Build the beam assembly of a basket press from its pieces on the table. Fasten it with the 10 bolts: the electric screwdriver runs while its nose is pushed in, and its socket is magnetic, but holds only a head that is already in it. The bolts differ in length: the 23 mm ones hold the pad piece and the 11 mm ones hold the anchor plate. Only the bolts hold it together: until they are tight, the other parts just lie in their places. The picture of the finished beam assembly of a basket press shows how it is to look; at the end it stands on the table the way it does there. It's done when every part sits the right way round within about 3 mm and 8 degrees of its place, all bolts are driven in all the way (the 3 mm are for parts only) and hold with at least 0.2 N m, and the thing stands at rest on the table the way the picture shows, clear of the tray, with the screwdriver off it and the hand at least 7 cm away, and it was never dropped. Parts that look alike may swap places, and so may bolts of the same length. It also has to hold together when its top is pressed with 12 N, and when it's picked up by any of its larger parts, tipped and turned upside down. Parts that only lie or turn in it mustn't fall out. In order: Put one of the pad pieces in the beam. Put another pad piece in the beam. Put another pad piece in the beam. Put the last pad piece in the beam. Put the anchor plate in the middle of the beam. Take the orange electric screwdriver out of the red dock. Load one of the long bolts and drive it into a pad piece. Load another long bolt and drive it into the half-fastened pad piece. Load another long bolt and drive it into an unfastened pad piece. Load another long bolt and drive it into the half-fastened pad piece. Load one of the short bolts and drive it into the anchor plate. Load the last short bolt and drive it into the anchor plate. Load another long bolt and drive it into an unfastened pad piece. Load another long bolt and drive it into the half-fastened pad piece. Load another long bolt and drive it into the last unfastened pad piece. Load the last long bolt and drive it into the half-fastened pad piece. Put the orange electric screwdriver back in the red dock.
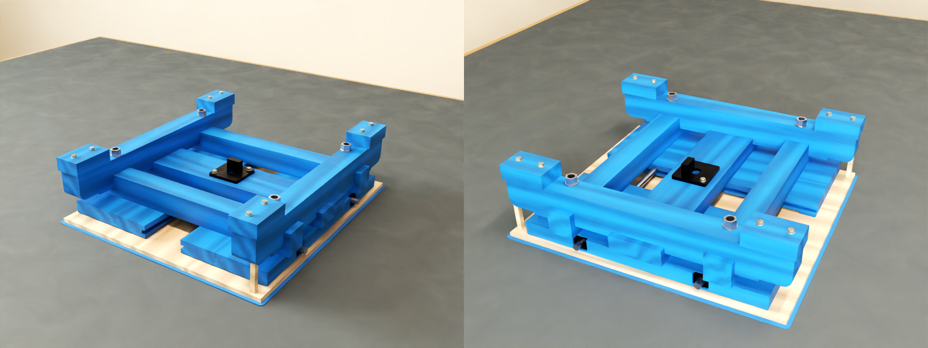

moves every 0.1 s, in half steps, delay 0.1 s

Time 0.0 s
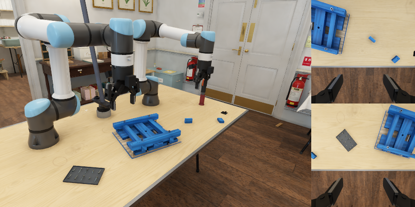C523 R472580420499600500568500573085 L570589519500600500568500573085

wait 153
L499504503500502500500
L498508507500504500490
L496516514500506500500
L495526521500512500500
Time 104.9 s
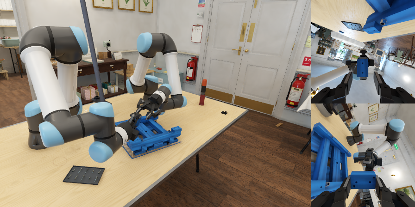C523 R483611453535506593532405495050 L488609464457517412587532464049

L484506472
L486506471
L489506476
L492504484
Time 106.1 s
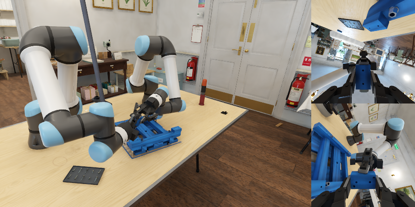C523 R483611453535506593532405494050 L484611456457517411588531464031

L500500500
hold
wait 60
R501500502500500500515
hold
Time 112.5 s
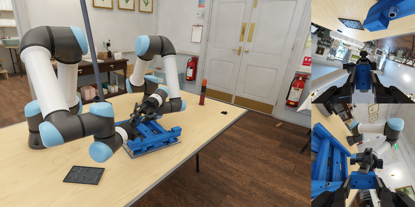C523 R483611453535506593532405495063 L484611456458517411588532464031

L500500500500500500490
hold
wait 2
R499500498
R495500491
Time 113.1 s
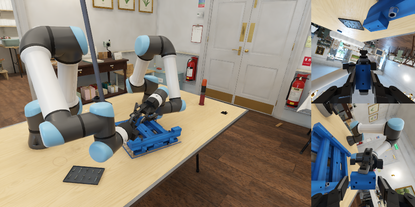C523 R483611453535506593532405495065 L484611456458517411588532464031

R491498482
R489498468
R485498457
R484498461
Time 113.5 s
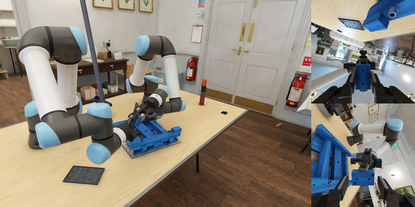C523 R481611448535507593532405495065 L484611456458517411588532464031

R488498472
R493498481 L501500504503498503500
R495500485500498500510 L503500509506496506500
R487500481496496499500 L506502523515492512500
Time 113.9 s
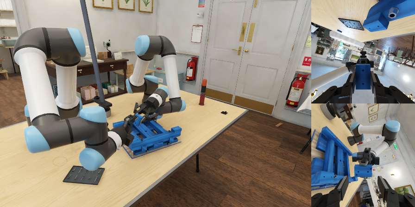C523 R478610442535507593532405495067 L484611456458518411588534466031

R475500473490494497500 L511504538524486519500
R461502463483490495500 L516504556535478528500
R445506454479486495500 L520506574545472537500
R431506448475484494500 L522510586553466543500
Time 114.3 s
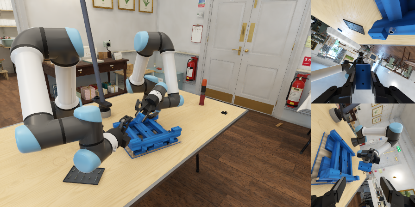C523 R472611435530514594530405505075 L487612466465529411583554485031

R423508449470482494500 L525512589556462544500
R416510449468480492500 L524510593557458541500
R412512450468478492500 L524510598557456541500
R411514451468478494500 L525514600557454541500
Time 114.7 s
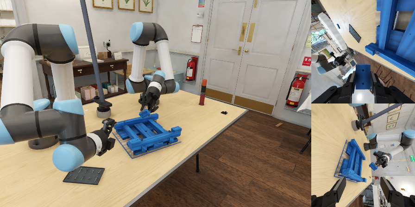C523 R455613423519532593522406528075 L492614486476552418558575531031

R411514453468478494500 L525514600559454541500
R411514453468480494500 L525516600558452539500
R411516453468480492500 L523518600559450534500
R410518455468478494500 L525520600557450531500
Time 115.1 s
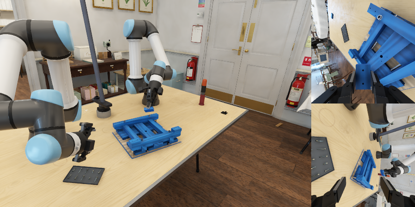C523 R435616413509552585511414551075 L497618508482576437515565574031

R411516457468478494500 L524522598557450531500
R411516457466478493500 L525530595557448529500
R413516457468480494500 L522540588557450524500
R411516457468480494500 L518546570552458520500
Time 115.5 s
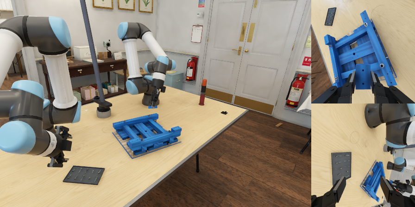C523 R416619403501569572497428569075 L502624529481591464471530591031

R408518456466478495500 L512550553541466515500
R411520457466478495500 L507548532529476509500
R410522455468480494500 L503542514517486505500
R411522457468480492500 L501528504509494501500
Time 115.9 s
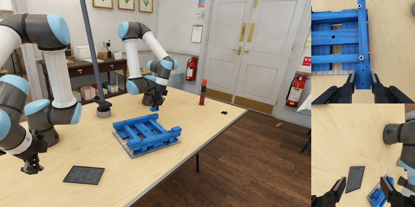C523 R396624393496584555482446582075 L504634539477596484449502586031

R411522459466480493500 L503516501
R409524458466478495500
R411526459468480494500
R412530461468480494500
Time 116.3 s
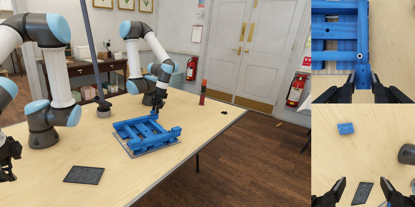C523 R377629384496594534467467588075 L504637539477596486447500585031

R416534462466480495500
R423540463468480494500
R434542468471482495500
R449544476475486496500
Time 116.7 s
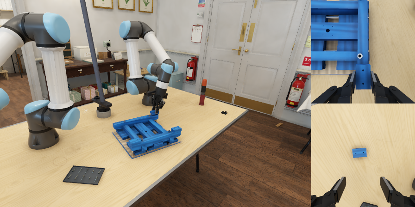C523 R360637376499599512453488588075 L504637539477596486447500585031

R467542484480490497500
R482530491
R492520496494496500500
R499510496
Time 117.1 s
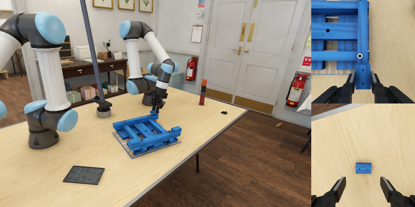C523 R353644372501600501448499585075 L504637539478596486448500585031

R500504500
hold
hold
hold
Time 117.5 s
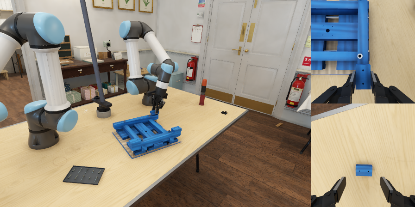C523 R353645372501600500447500585075 L504637539478596486448500585031

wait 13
L500502500
L499504498
L499508498
L499510498
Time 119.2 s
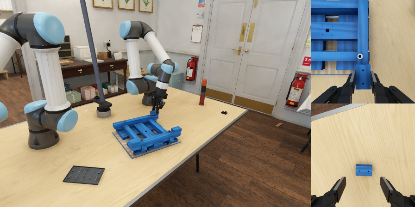C523 R353645372501600500447500585075 L504638539477596487448500585031

L500510500
L500510500
L500510500
L500510500
L500508500
